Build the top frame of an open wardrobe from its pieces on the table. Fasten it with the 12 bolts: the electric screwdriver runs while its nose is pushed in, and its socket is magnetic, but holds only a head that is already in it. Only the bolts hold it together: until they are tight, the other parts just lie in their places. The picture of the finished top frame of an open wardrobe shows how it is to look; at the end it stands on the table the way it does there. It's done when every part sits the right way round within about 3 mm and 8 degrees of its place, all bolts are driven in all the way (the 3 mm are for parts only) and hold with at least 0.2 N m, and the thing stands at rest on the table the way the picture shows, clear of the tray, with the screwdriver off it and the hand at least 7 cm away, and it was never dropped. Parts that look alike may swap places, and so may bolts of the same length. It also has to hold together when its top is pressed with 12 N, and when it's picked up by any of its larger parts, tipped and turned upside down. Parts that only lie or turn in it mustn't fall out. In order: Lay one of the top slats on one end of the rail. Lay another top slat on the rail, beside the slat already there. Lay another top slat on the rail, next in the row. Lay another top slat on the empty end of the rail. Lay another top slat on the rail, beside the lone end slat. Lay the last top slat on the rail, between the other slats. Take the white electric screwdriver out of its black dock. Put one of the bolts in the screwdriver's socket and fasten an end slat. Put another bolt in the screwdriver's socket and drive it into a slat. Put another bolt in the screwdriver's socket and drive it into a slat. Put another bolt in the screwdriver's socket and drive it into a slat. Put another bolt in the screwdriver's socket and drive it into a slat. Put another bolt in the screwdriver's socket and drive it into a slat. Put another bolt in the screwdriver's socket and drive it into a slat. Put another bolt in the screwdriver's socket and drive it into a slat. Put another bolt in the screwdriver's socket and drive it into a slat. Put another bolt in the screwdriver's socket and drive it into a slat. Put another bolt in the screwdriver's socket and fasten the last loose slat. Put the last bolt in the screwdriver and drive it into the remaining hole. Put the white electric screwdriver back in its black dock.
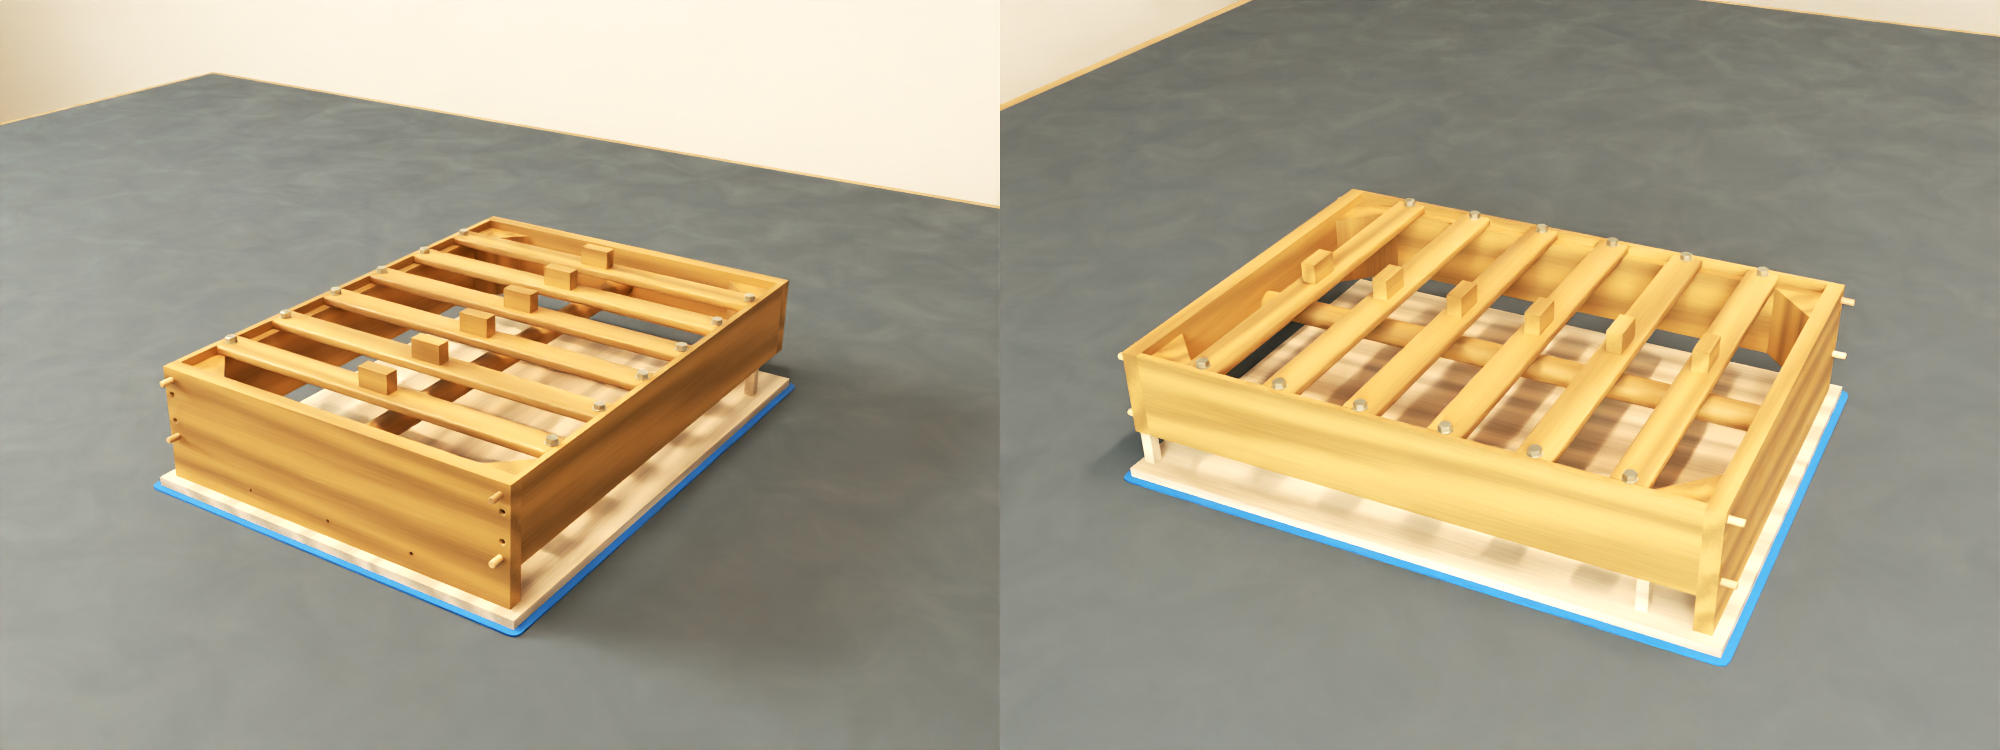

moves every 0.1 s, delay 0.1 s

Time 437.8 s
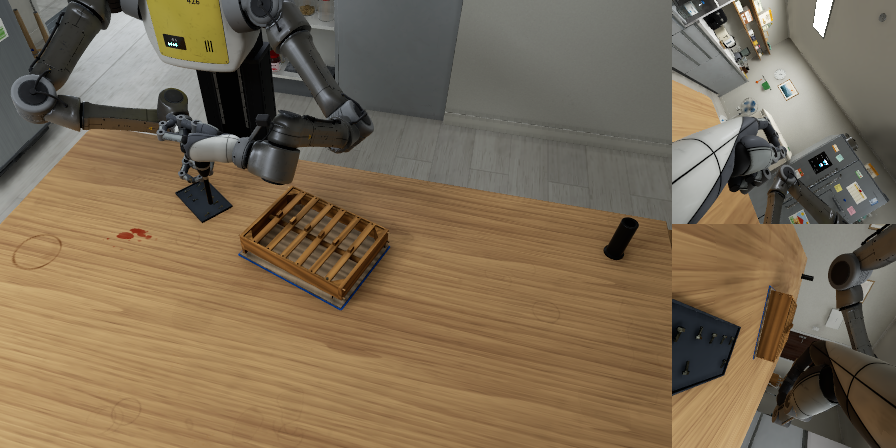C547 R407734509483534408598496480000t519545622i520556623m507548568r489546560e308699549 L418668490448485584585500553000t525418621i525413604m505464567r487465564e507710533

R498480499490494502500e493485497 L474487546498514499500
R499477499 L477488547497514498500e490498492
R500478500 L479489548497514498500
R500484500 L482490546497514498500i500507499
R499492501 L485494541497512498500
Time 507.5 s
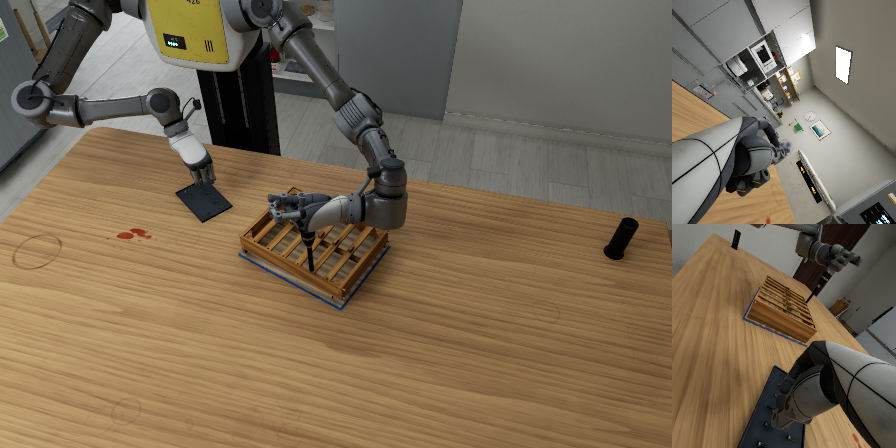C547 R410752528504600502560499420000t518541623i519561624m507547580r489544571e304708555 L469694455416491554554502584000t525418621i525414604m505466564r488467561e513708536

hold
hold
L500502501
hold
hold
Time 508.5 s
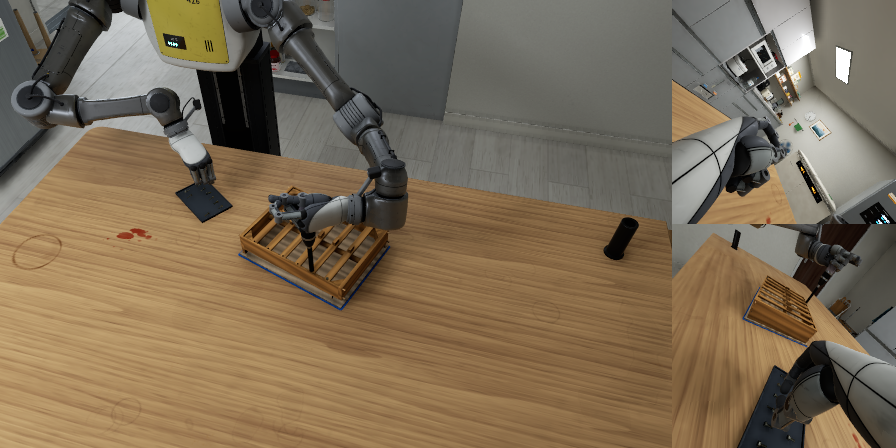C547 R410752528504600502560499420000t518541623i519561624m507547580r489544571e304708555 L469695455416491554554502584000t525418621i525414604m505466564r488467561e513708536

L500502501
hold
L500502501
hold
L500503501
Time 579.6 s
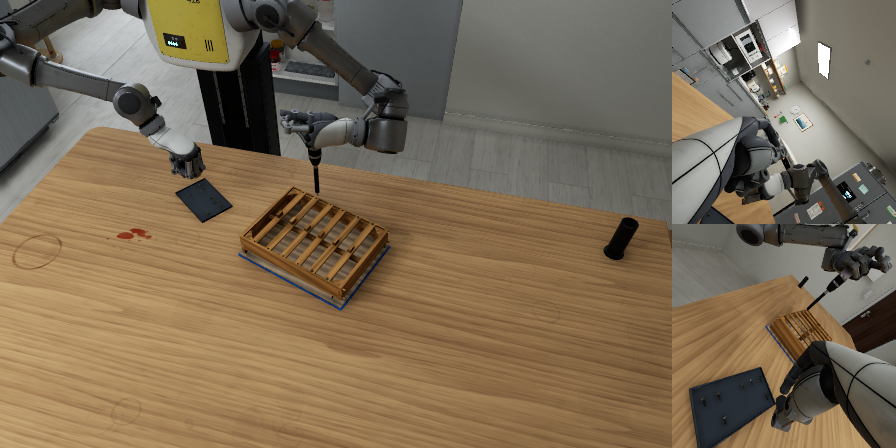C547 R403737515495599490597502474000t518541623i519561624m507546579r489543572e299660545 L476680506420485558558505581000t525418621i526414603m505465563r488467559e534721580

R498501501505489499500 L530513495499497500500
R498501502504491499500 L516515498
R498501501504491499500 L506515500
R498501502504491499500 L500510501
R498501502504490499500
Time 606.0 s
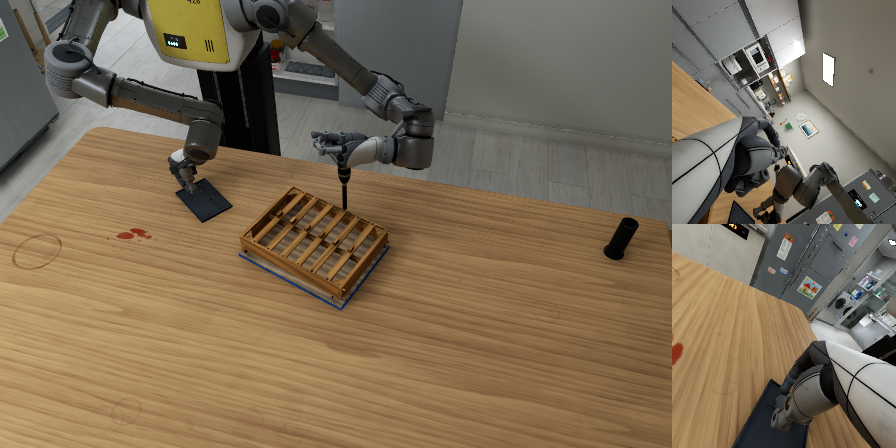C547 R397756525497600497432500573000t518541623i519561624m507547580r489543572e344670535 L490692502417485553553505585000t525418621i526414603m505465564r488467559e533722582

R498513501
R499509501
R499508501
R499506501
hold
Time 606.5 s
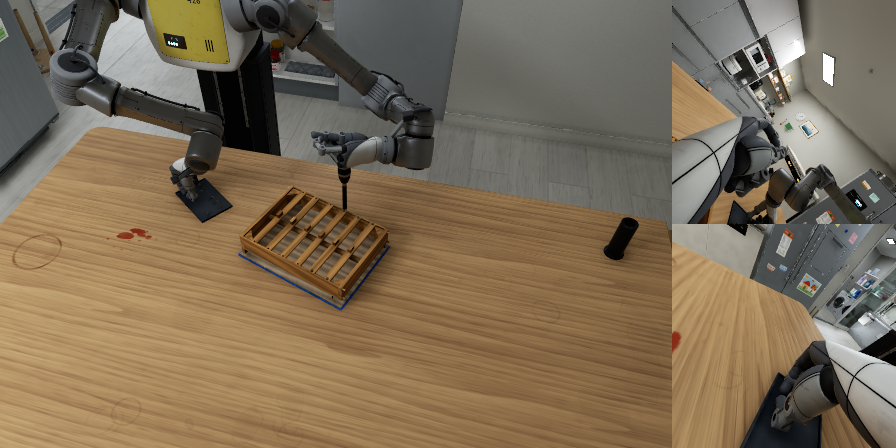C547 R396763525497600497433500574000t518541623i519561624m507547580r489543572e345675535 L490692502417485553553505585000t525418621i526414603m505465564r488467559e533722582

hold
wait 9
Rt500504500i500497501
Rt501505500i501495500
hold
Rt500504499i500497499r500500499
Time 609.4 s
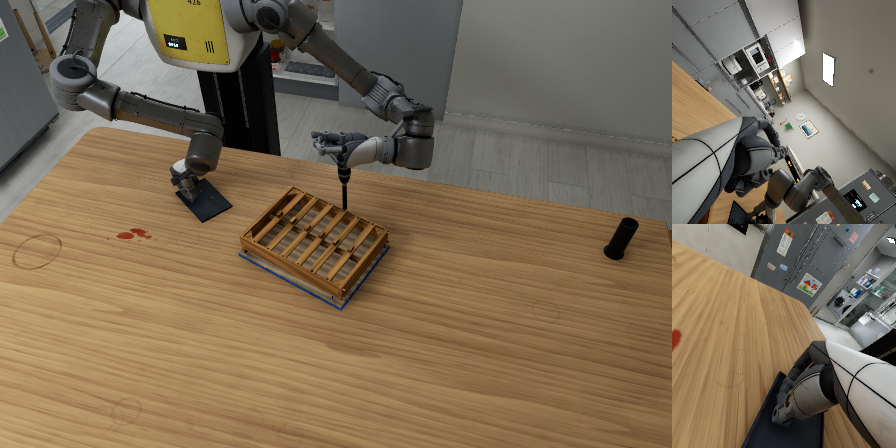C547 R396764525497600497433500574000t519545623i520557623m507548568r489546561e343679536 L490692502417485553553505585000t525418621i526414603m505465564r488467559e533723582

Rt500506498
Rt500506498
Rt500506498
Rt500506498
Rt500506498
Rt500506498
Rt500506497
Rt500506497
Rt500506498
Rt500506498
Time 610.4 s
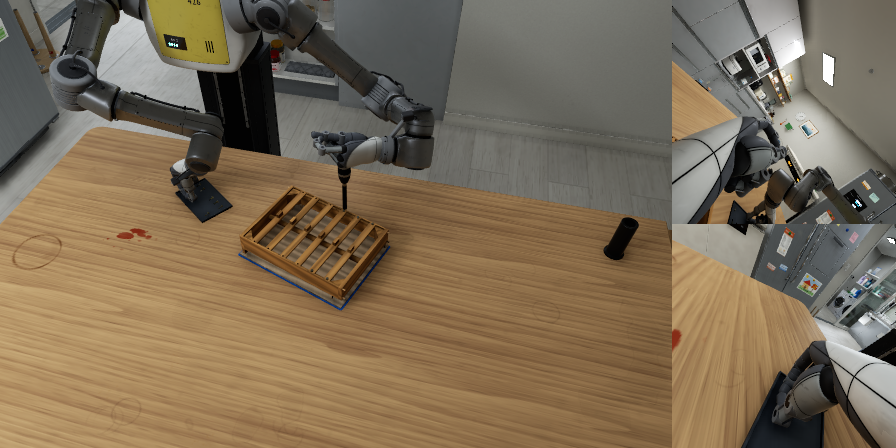C547 R396764525497600497433500574000t519545622i520556623m507548568r489547561e343679536 L490692502417485553553505585000t525418621i526414603m505465564r488467559e533723582

Rt500506498
Rt500506498
Rt500506498
Rt500506498
Rt500506497
Rt500506497
Rt500506498
Rt500506498
R499498501t500506498 L499497502
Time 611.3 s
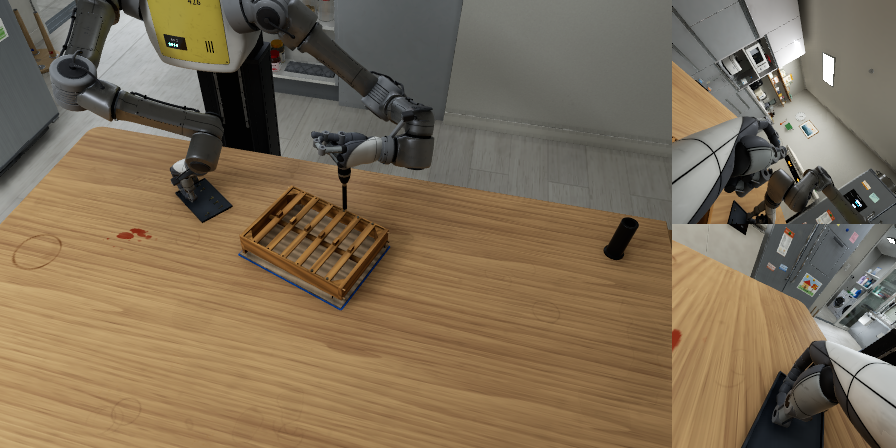C547 R396764525497600497433500574000t519545622i520556623m507548568r489547561e343679536 L490692502417485553553505585000t525418621i526414603m505465564r488467559e533723582

R499491500t500506498 L497490502
R499483497498501500500t500506497i501494497 L493483502
R498483491490505501500t500506497 L481480505499502500500e501494495
R497489485481509502500t500506497 L469482508499505500500
R497494480475512503500t500506497 L457483510500506500500
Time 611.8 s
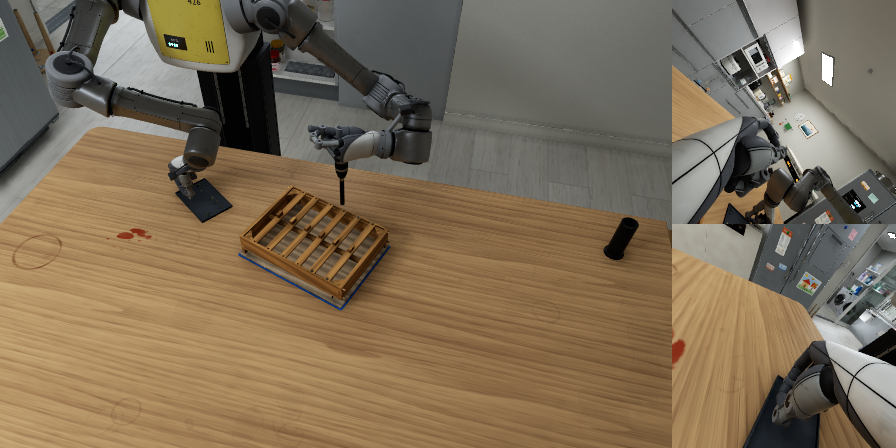C547 R396759522496600492435504576000t519545622i520556623m507548568r489547561e342676535 L487687503417485554554505584000t525418621i526414603m505465564r488467559e534722581

R497496478473513503500t500506497 L450483511500506499500i499507499
R499494479473514501500t500506497 L448483511500506499500
R501492481474515498500t500506497 L448483511499506500500
R502491482474515496500t500506497 L448483512499506500500
R503491483474515494500t500507497 L447483512500506500500e492499481
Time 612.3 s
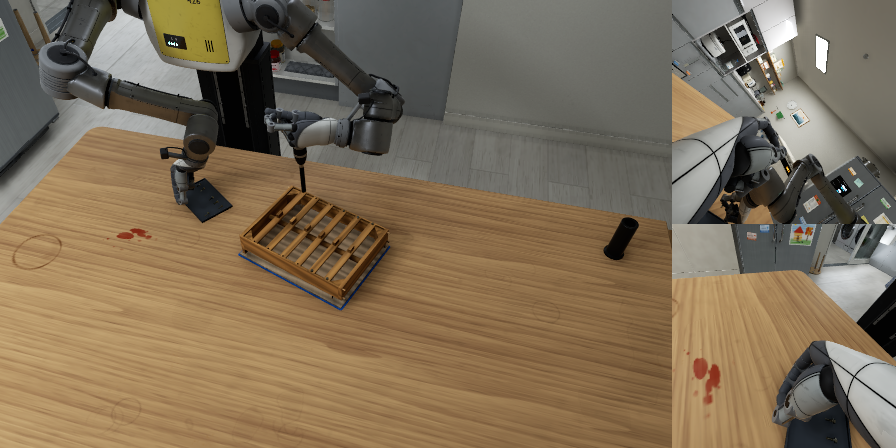C547 R395756510486586451454538580000t519545622i520556623m507548568r489547561e340670535 L463679508424485564564506577000t525418621i525414603m505465563r488467559e531723576

R504490485475515493500t500507497 L447484512500505500500
R505489487476515491500t500507497 L446484512500505499500
R505489489476515490500t500506497 L447484512500505499500
R505490491477515488500t500506497 L448483511500506500500
R506490492477515486500t500507497 L448484511499506500500
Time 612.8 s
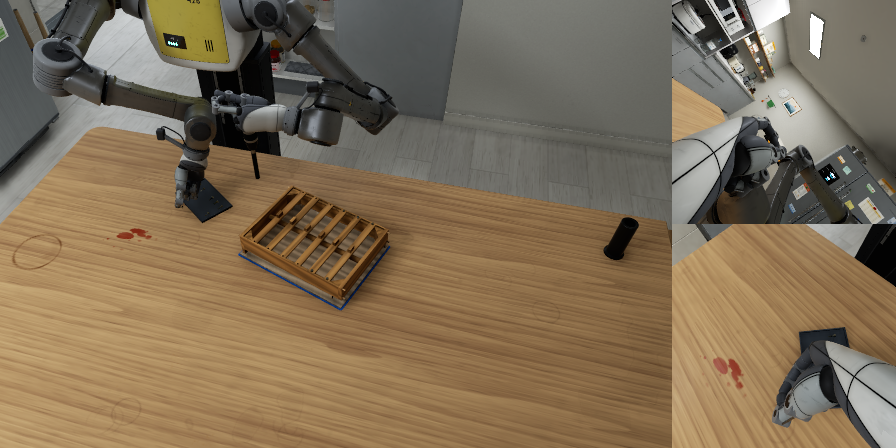C547 R397750500478561424482574564000t519545622i520556623m507548568r489547561e338668535 L436671514432485572572506569000t525418621i525414603m505465563r488467559e526722564

R506490494478515485500t500507497 L448484511499505499500
R506489496479515484500t499507497 L447485512499505499500e481492467
R506489498480514483500t499506497 L448485512500505500500
R507490499480514482500t499506497 L452486511500505500500i500507499
R507491500480514481500t499506497 L458490509500504499500
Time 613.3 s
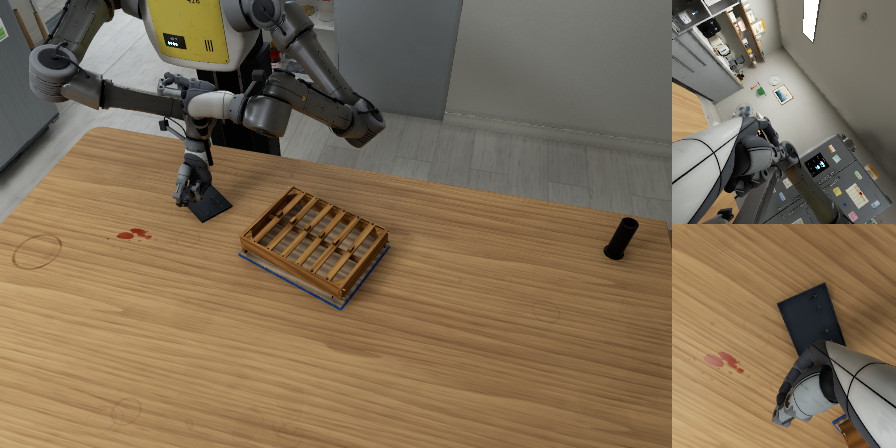C547 R400744496468537413519593532000t519545622i520556623m507548568r489547561e333673536 L410663520442484580580507560000t525418621i525414603m505465563r488467559e515720547

R506492502481513480500t499507498 L472499506499502499500
R506492504482512479500t499507498 L485507504
R506492505483511479500t499506497 L494507502
R506492506483511478500t499506497
R505493507483510477500t499506497
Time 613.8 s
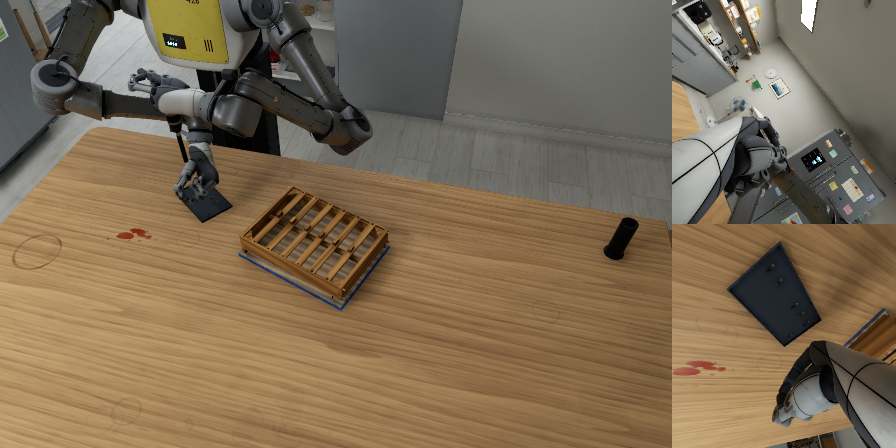C547 R403739497457523413555583495000t519545623i520556623m507548568r489547561e330684538 L398664522445484582583506556000t525418621i526414603m505465563r488467559e507720540

R504493508484509476500t499506497
R503493510484509476500t499506497e494526510
R502493511484508476500t499506497
R503493512485507475500t499506497
R502493513485506475500t499506497
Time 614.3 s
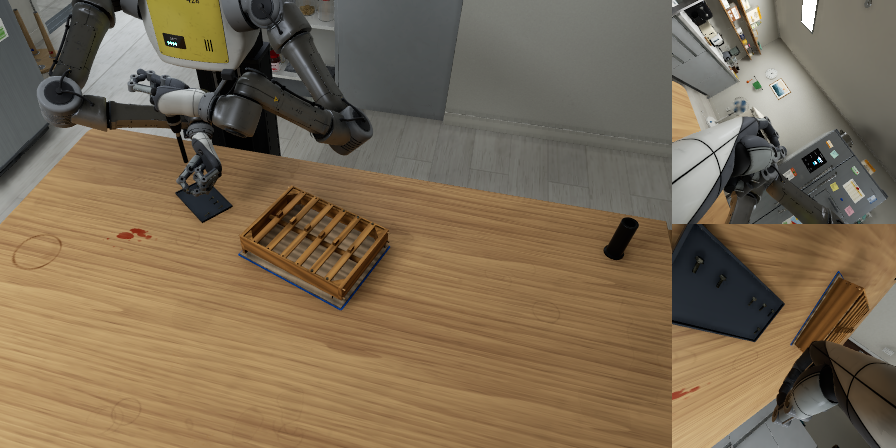C547 R406735501451519415580548465000t519545622i520556623m507548568r489547561e327698543 L398664522445485582582506557000t525418621i526414603m505465563r488467559e507720540

R501492513485506474500t499506497
R500491513486505475500t499506497e496523512
R500486510490504482500t499506498
R499480507493502489500t499506498
R499478505t499506497
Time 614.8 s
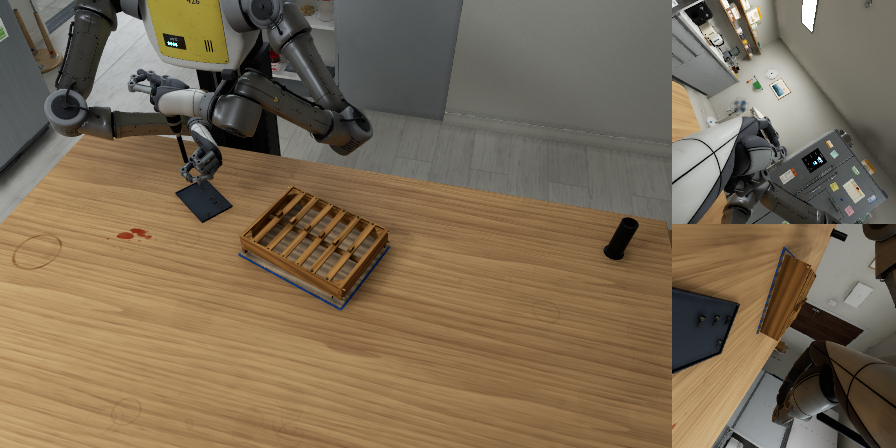C547 R407731507452522415587502451000t519545622i520556623m507548568r489547561e324710549 L398664522445485582582506557000t525418621i526414603m505465563r488467559e507720540

R499479503t499506497
R499487502t499506497
R499494501t499506497
R499499501499501500500t499506497
Rt499506497
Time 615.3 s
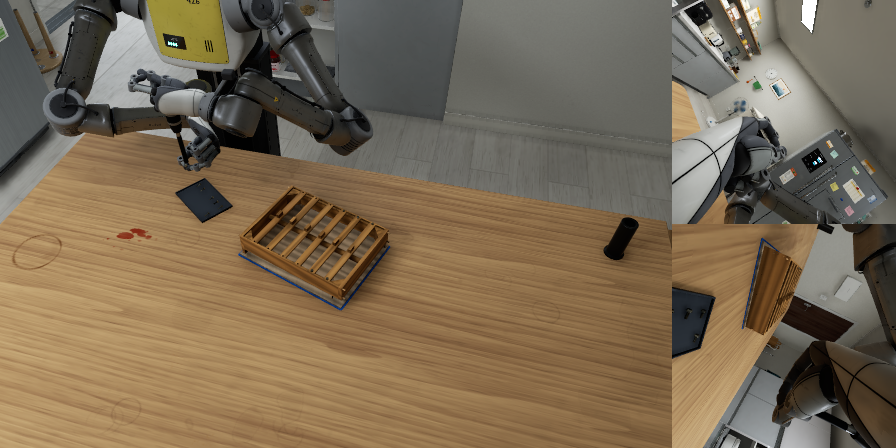C547 R407723508453521415587497451000t519545622i520556623m507548568r489547561e324709549 L398664522445485582582506557000t525418621i526414603m505465563r488467559e507720540

Rt499506497
Rt499506497
Rt499506497
Rt499506498
Rt499506498
Rt499506497
Rt499506497
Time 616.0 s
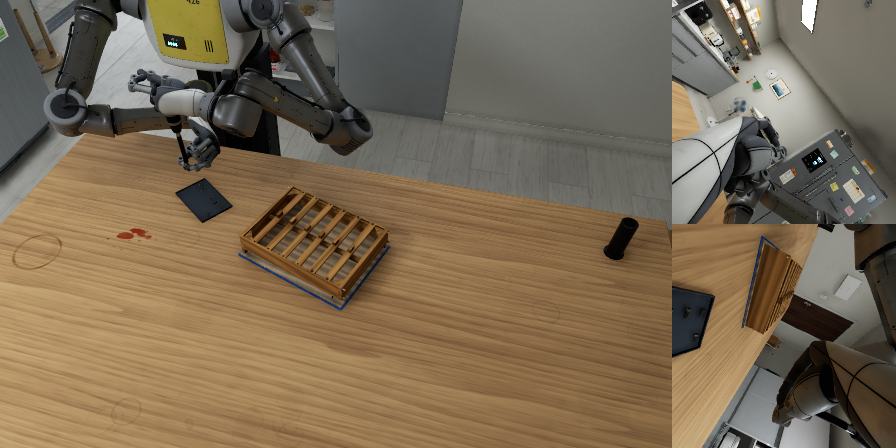C547 R407723508452521415587497450000t519545622i520556623m507548568r489547561e325709549 L398664522445485582582506557000t525418621i526414603m505465563r488467559e507720540

Rt499506497
Rt499506497
Rt499506497
Rt499506497
Rt499506497
Rt499506497
Rt499506497
Rt499506497
Rt498506497
Rt498506498
Rt498506498
Rt498506497
Rt498506497
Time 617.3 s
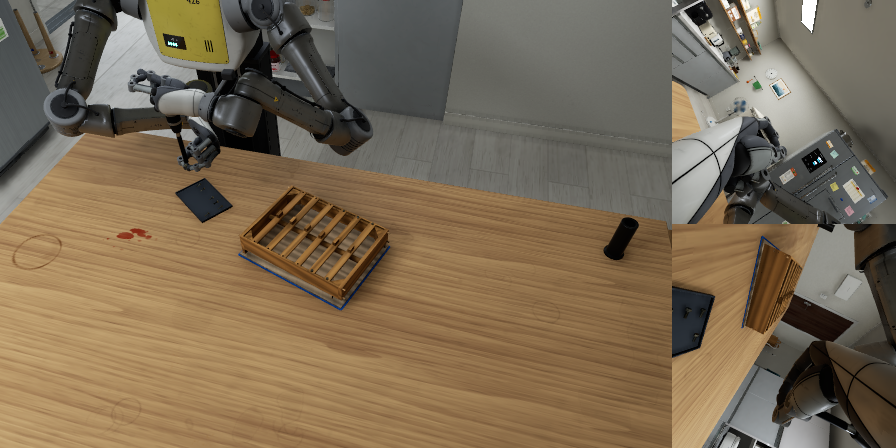C547 R407723508452521415587497450000t519545622i520556623m507548568r489547561e325709549 L398664522445485582582506557000t525418621i526414603m505465563r488467559e507720540

Rt498506497
Rt498506498
Rt498506498
Rt498506497
Rt498506497
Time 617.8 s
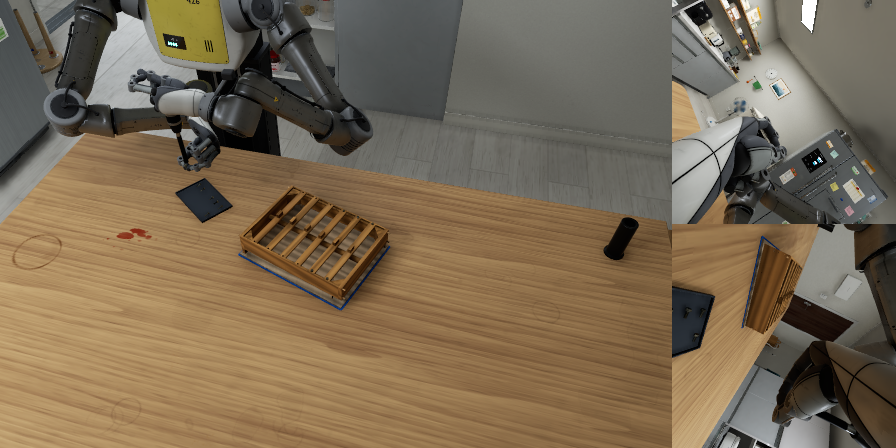C547 R407723508452521415587497450000t519545623i520556623m507548568r489547561e325709549 L398664522445485582582506557000t525418621i526414603m505465563r488467559e507720540

Rt498506497
Rt498506498
Rt498506498
Rt498506498
Rt498506497
Rt498506497
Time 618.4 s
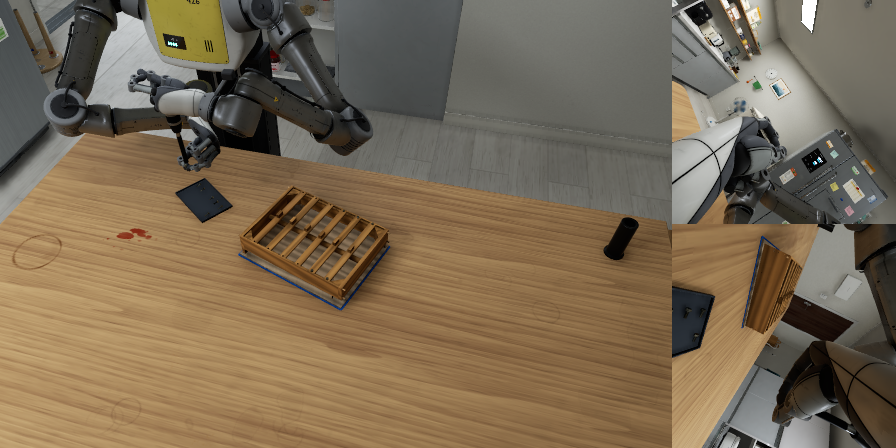C547 R407723508452521415587497450000t519545623i520556623m507548568r489547561e325709549 L398664522445485582582506557000t525418621i526414603m505465563r488467559e507720540

Rt498506498
Rt498506498
Rt498506498
R500497501501498500500t498505497
R502494501503495500500t498505497
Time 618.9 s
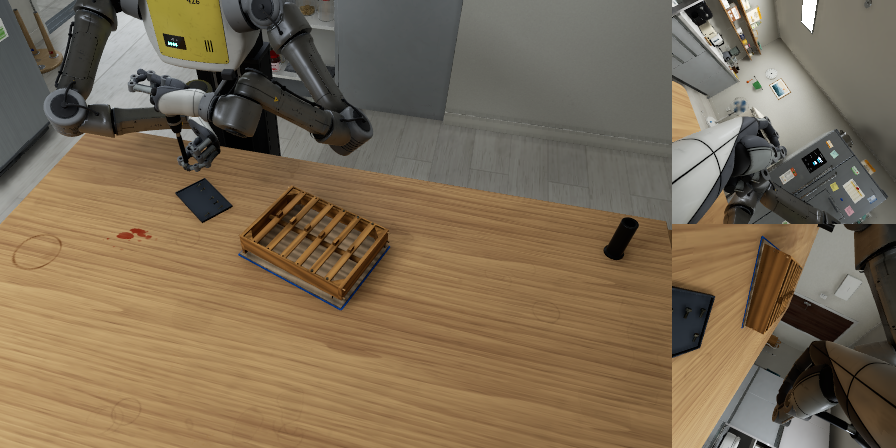C547 R407723508452521415587497450000t519546623i520556624m507548568r489547561e325709549 L398664522445485582582506557000t525418621i526414603m505465563r488467559e507720540

R502493501504494500500t498505498
R501494502t498506498
R500496502t498506498e498494498
R500496502t498506498
R500497501t498506498
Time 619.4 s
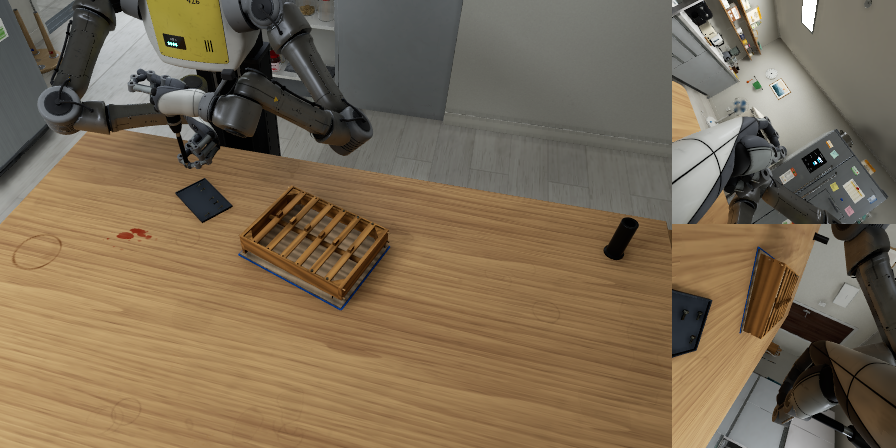C547 R408721508457524413590499456000t519545623i520556623m507548568r489547561e322707548 L398664522445485582582506557000t525418621i526414603m505465563r488467559e507720540

R500497501t498506498
R499497501t498505497
R499496501t498505497
Rt498505497
Rt498506498
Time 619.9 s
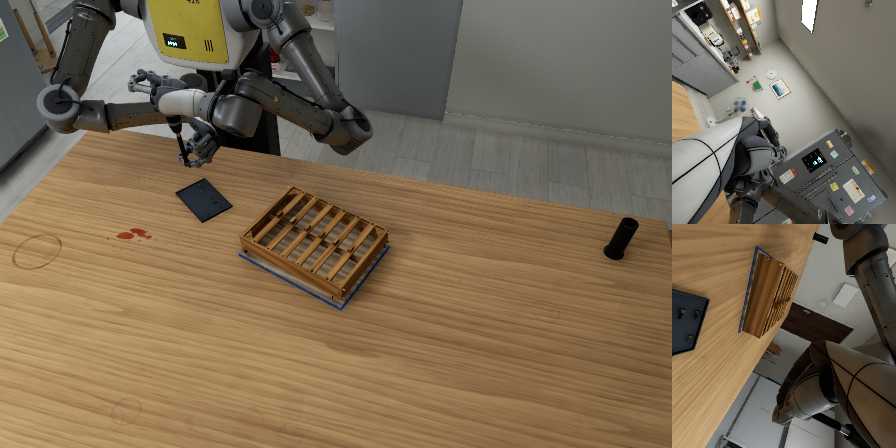C547 R408720507457524413590499456000t519545623i520556623m507548568r489547561e322706547 L398664522445485582582506557000t525418621i526414603m505465563r488467558e507720540

Rt498506498 L499499502
R500500501t498506498
R499501502t497506498
R499503502t497506498
R499504502t497506497
R499506501t497506497
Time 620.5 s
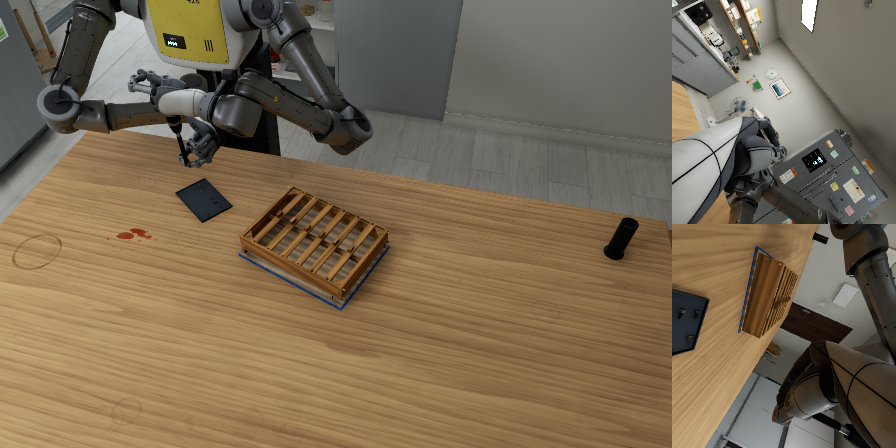C547 R408720507457524413590499456000t519545623i520556624m507548568r489547561e322706547 L398664522445485582582506557000t525418621i526414603m505465563r488467558e507720540

R499507501t497506497
R500509501i501496498
R500508501t501506498i501495498m500500501
hold
Ri501494497m500501500
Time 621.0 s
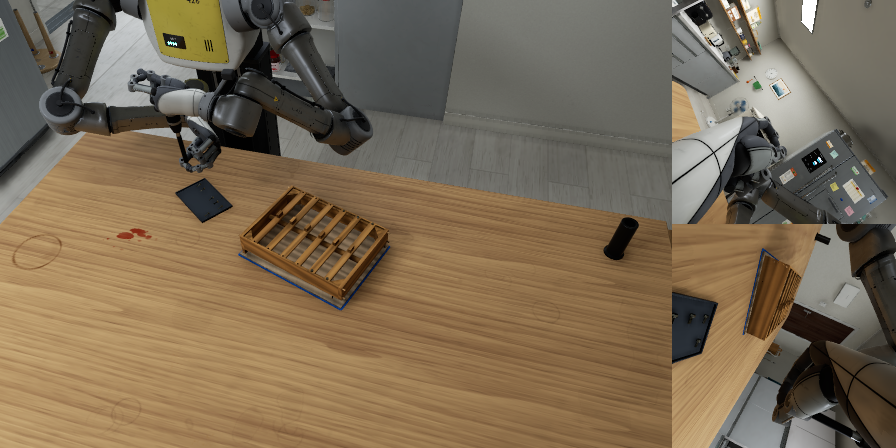C547 R408724507457524413589499455000t519546622i520556623m507548568r489547561e322708549 L398664522445485582582506557000t525418621i526414603m505465563r488467558e507720540

Ri501495498m500500501
Rr500499502
Rt501505498m500499502
Rt500503498i500496498m500499503r500499503
Rt500503499i500497498m500499504r500499503
Ri500496498r500499503
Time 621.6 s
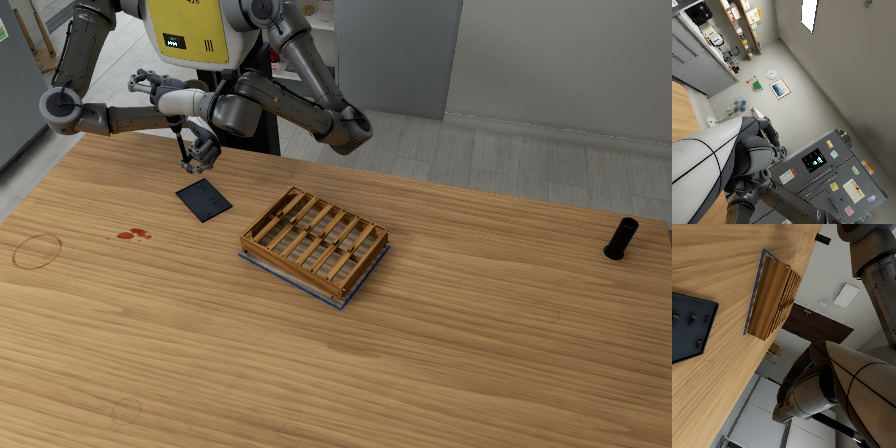C547 R408725507457524413590499456000t519547622i520556624m507548571r489546563e322708549 L398664522445485582582506557000t525418621i526414603m505465563r488467558e507720540

Rt500505498r500500501
Rt500504498i501495498
Ri501496498
hold
Ri501496498
Rm500500499
Rt500505499i500495498r500500499
hold
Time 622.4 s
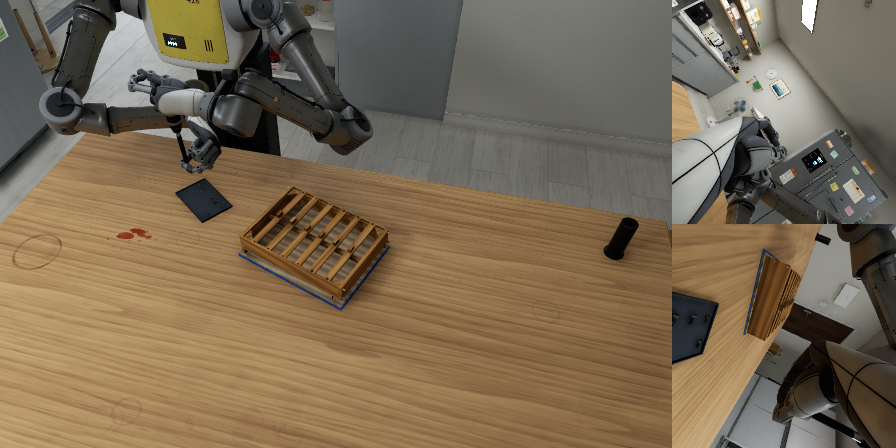C547 R408725507457524413590499456000t519547622i520556624m507547573r489545565e322708549 L398664522445485582582506557000t525418621i526414603m505465563r488467558e507720540

Rt500504499i500496498
Rt500501499i500498499m500500502r500499502
Rm500500504r500499503
Rt500502499m500500504r500499504
Rt501504499i501496498
Rr500500501
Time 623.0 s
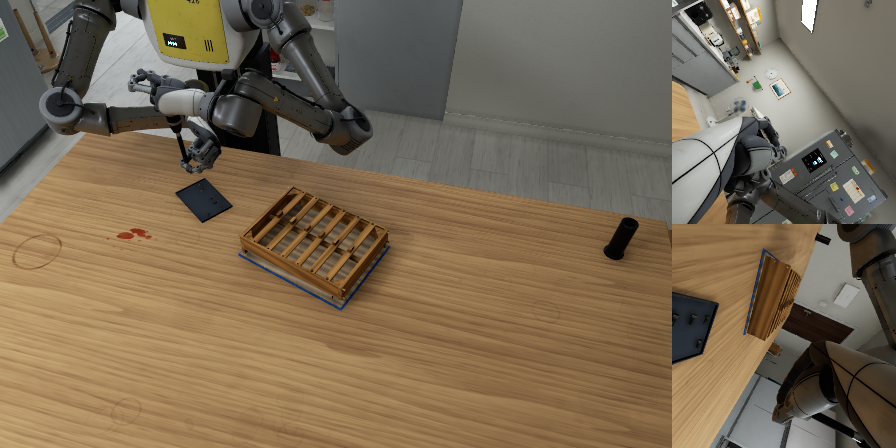C547 R408725507457524413590499456000t519546623i520556624m507547576r489544567e322708549 L398664522445485582582506557000t525418621i526414603m505465563r488467558e507720540

Rt500503499r500500499
Rt500502499i500497499r500500499
Rr500500501
Ri500497498m499500501
hold
Rt500503499m500500501
Ri501496498r500500499
Rt500504499m500500499
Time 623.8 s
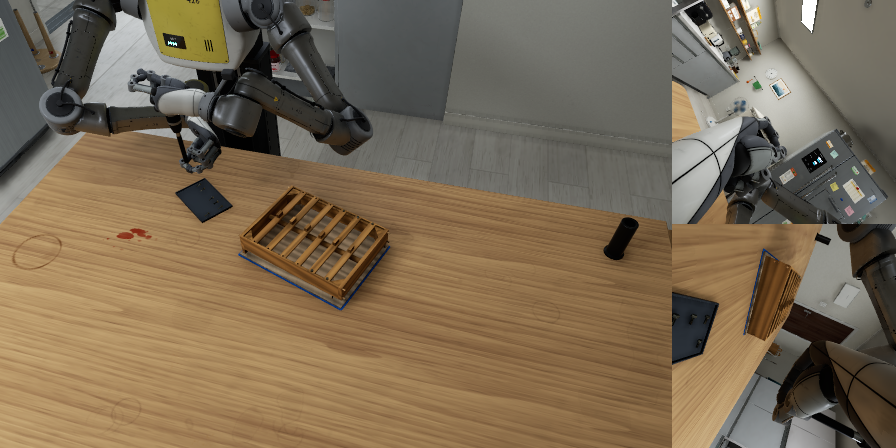C547 R408725507457524413590499456000t519546623i520556624m507547577r489544569e322708549 L398664522445485582582506557000t525418621i526414603m505465563r488467558e507720540

Rr500500498
Rr500500499
Rt500502499i500497499
Rr500500501
Rm500500501
Rr500500501
Rr500500501
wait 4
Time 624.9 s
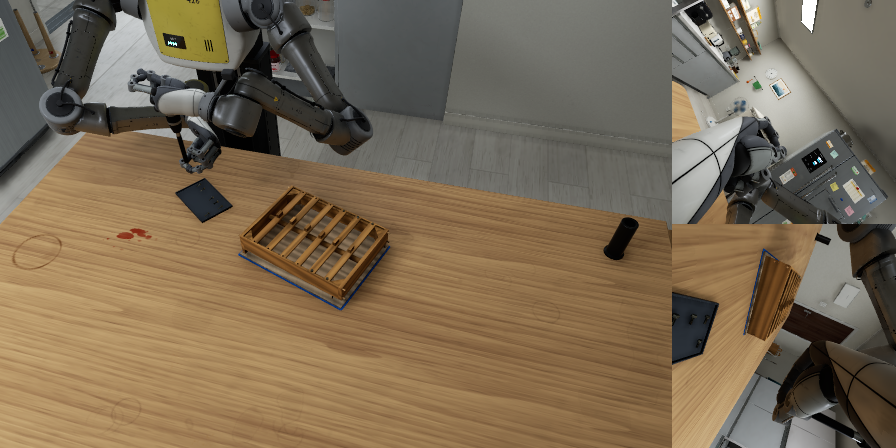C547 R408725507457524413590499456000t519546623i520556624m507547577r489544569e322708549 L398664522445485582582506557000t525418621i526414603m505465563r488467558e507720540

hold
hold
hold
hold
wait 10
R499501502501500499500 L500497500
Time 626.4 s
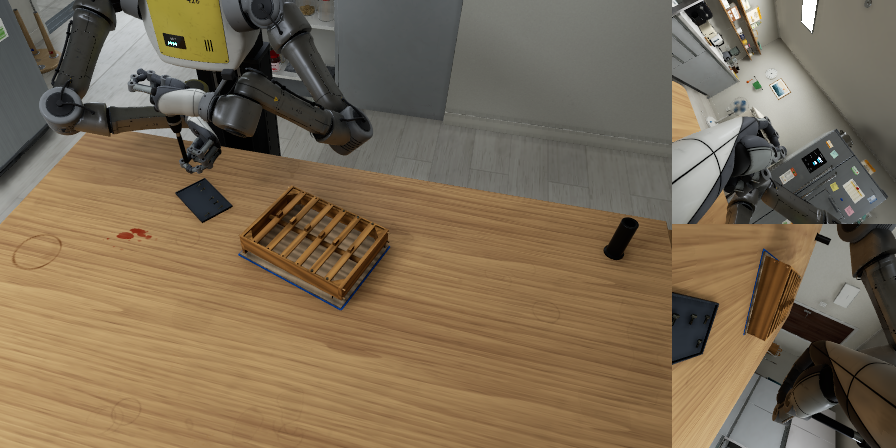C547 R408725507457524413590499456000t519546623i520556624m507547577r489544569e322708549 L398664522445485582582506557000t525418621i526414603m505465563r488467558e507720540

R499505504505500497500 L503492498
R498508506511500494500 L510491492499499500500
R498506507519500491500e490504505 L520498483499497500500
R498504506524500488500 L529506475500494500500
R498503506527500486500t500500499i500500499m500500501r500500501 L534510470500493500500
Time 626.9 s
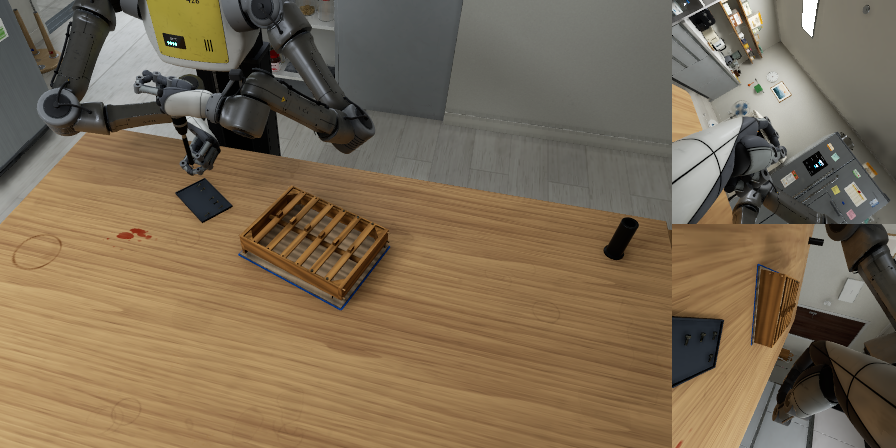C547 R407728509460545420589499455000t519546623i520556624m507547577r489544569e320710550 L404662516442485580580507559000t525418621i526414603m505465563r488467558e509719541

R497504507527500486500t500496499i500503499m500500502r500500502 L536511468499494500500
R496504507527499487500t499495500i499504500m500500502e484501506 L535512468499494500500e508501508
R497504506527499487500m500500502 L535512468499494500500
R497504505527500486500 L536512467500494500500
R497505506526497488500i500501500 L536512467499494500500
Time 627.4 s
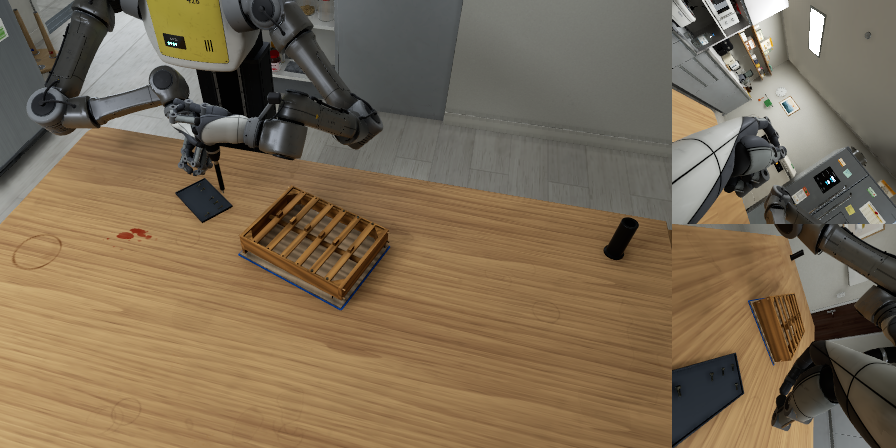C547 R407733513476584452590500455000t518541622i519559624m507547580r489544571e313712554 L422669499433484573573507568000t525418621i526414603m505465563r488467558e515720547

R496505506523490491500 L536512468499494500500
R496504505519484494500 L535511469499494500500
R497504504517479496500 L535511468499494500500
R498505504516475498500 L536512467499493500500
R498505504515473498500 L537512467499493500500e501491492
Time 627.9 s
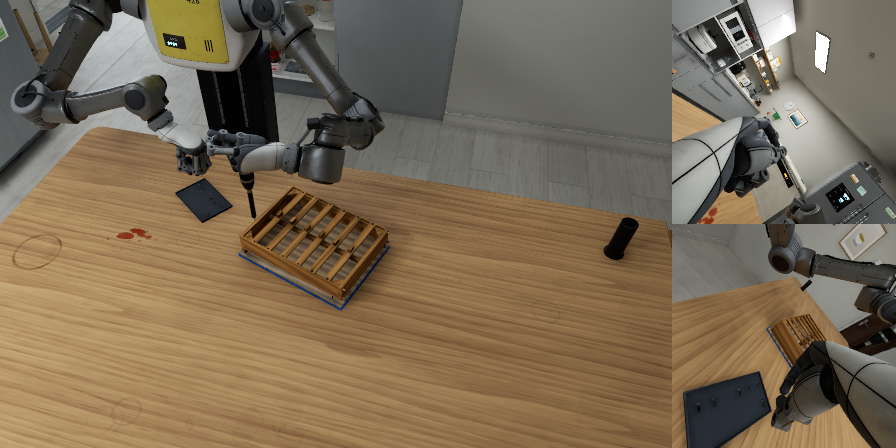C547 R407736517494598483598502479000t518541622i519560624m507547580r489544571e304707555 L441676481425484564564508576000t525418621i526414603m505465563r488467558e516719548

R498505504514474498500 L536511468500494499500
R498506505513473498500 L535511469500494499500
R498505505510472499500 L531511472499494500500
R499505506506471500500 L525512478499495500500
R499506507502470500500 L516514486499497499500
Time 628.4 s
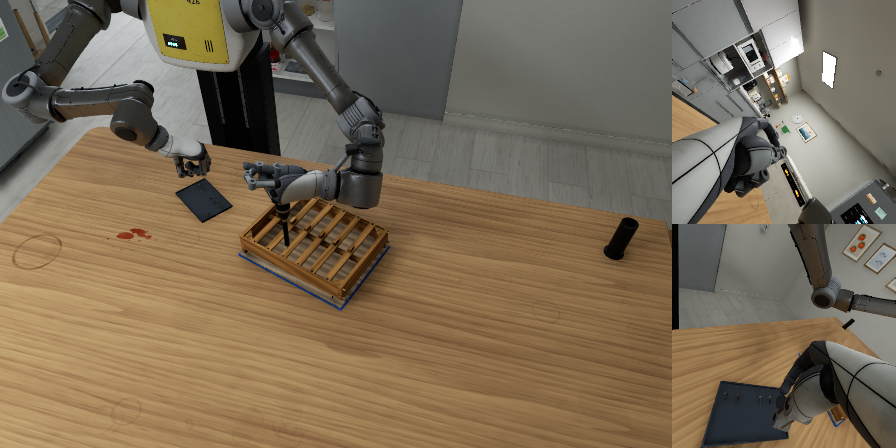C547 R406740519499600503596500527000t518541622i519560624m507547580r489544571e306698549 L458683464419483556555508583000t525418621i526414603m505465563r488467558e515715543

R499507508500469500500 L508515494
R498508508500469501500 L502513499
R498508508500470501500 L499507501
R499507508500470501500
R499507508500469501500
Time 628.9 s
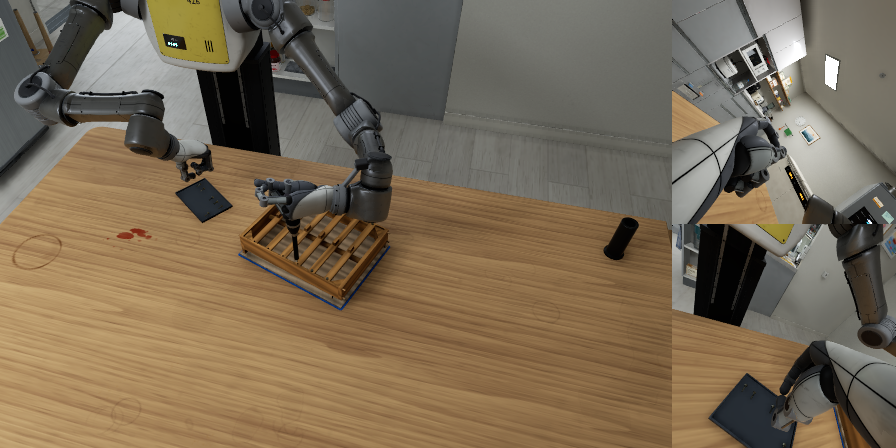C547 R406743523498600503569499572000t518541622i519560624m507547580r489544571e316695545 L462689461418483554554508584000t525418621i526414603m505465563r488467558e514715542

R498507508499469501500 L499498502
R498507508499469501500e527489491
R498507508499469501500e527481489
R499506508500469501500e527478489
R499506508500470501500e527477490
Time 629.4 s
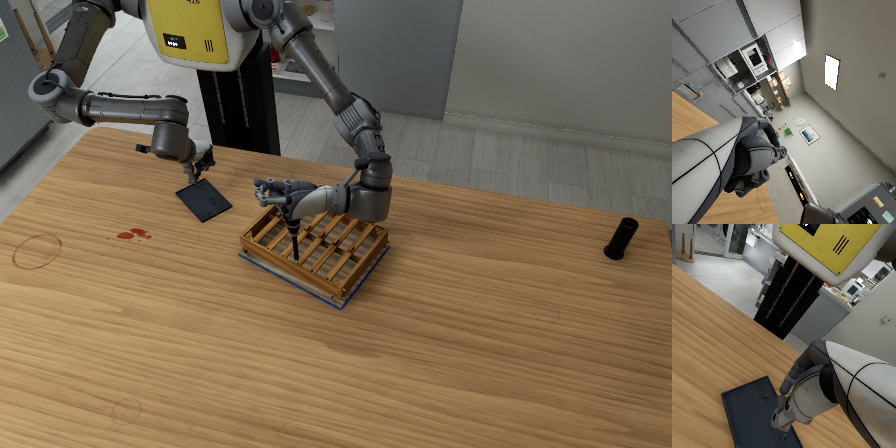C547 R406747526497600501522500598000t518541622i519560624m507547580r489544571e328691540 L462689461418484554554508584000t525418621i526414603m505465563r488467558e513715542

R499506507499470501500e527473491
R498506507499470501500e526477493
R499506508500470501500e526478494
R499506508500471500500e524483496
R499504507500474500500e522483497
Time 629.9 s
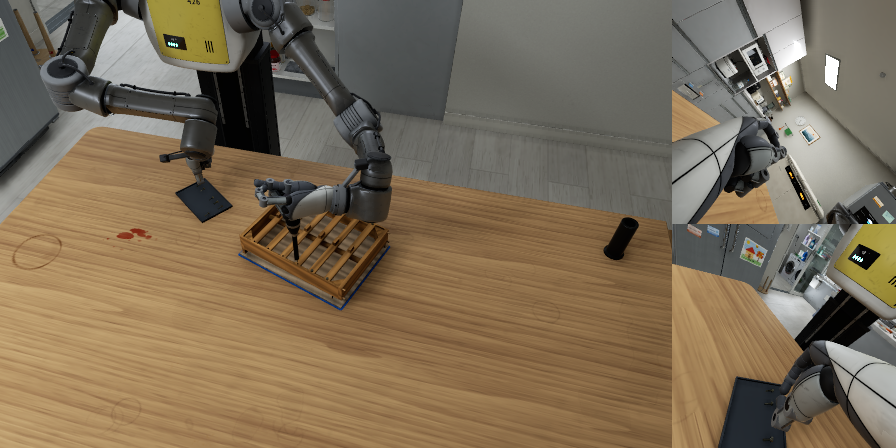C547 R406751530496600499468500595000t518541622i519560624m507547580r489544571e340679536 L462690461418484554554508584000t525418621i526414603m505465563r488467558e514716542

R499503506500480500500e519483498
hold
R499499501499497500500
hold
hold
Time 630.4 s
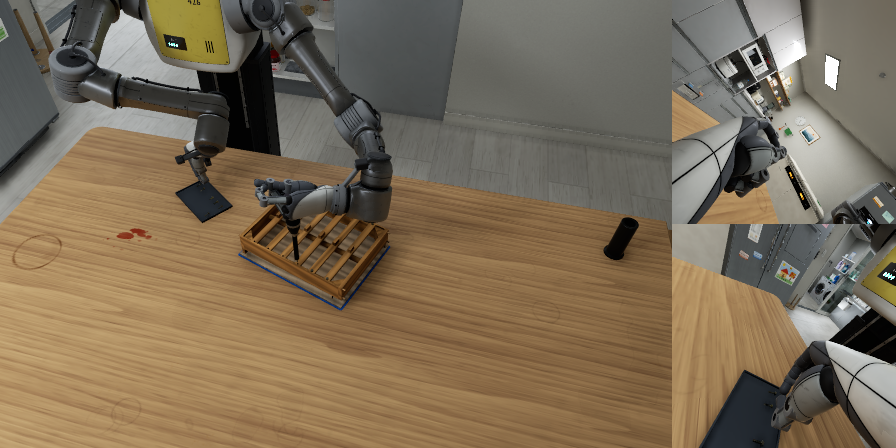C547 R406752531497600497447501585000t518541622i519560624m507547580r489544571e346672535 L462689461418484554554508584000t525418621i526414603m505465563r488467558e514716542

hold
hold
hold
hold
hold
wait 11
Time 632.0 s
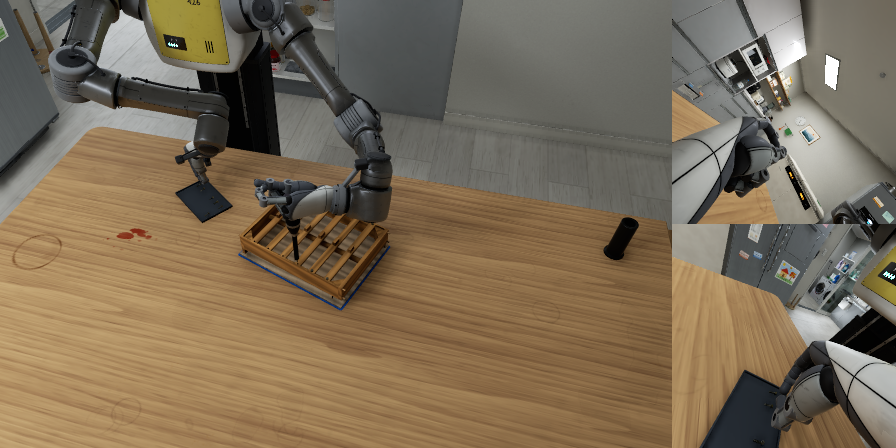C547 R406752531497600497447501585000t518541622i519560624m507547580r489544571e346673535 L462689461418484554554508584000t525418621i526414603m505465563r488467558e514716542

hold
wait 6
L499498501
L500499500
L500500500
hold
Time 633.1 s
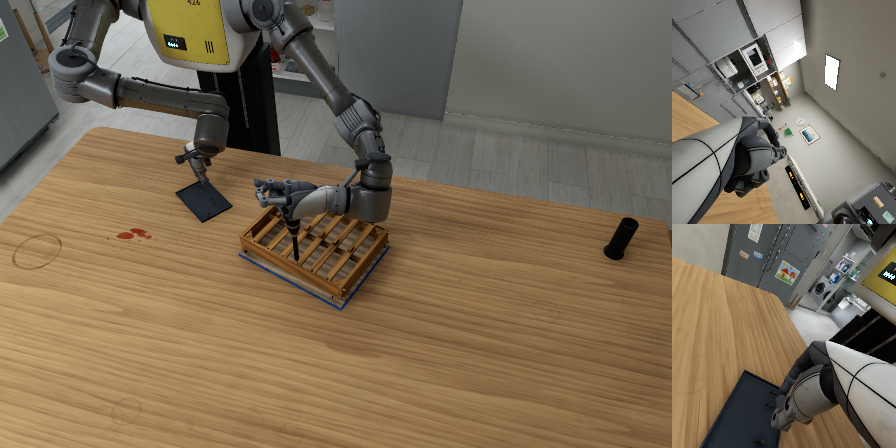C547 R406752531497600497447501585000t518541622i519560624m507547580r489544571e346672535 L462689460418484554554508584000t525418621i526414603m505465563r488467558e513716541

L499499501
L499499502
hold
L499500502
hold
